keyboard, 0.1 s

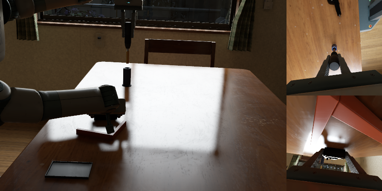R -121 469 1174, -9 53 84, -99 0 -11, 88. L -63 235 1627, 1 100 2, -100 1 7, 31. Base. Camera 490, 1 31 95, 100 -4 0

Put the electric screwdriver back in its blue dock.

R> x40 L> x10
